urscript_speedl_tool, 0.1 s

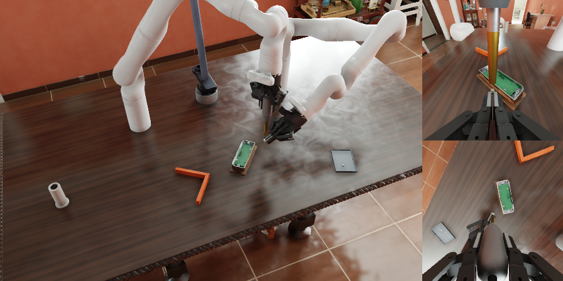R 158 874 1054, 0 100 -1, -82 1 57, 35. L 178 1049 1064, -80 47 -38, -43 -1 90, 2. Camera 1132, -3 70 71, 100 4 0

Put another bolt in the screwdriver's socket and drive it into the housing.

speedl(in_tool([0.000, -0.001, 0.009, 0.00, 0.00, 0.00]), a=5) # right
rq_move(179) # right
speedl(in_tool([-0.001, 0.000, -0.001, 0.00, 0.00, 0.00]), a=5) # left
rq_move(255) # left
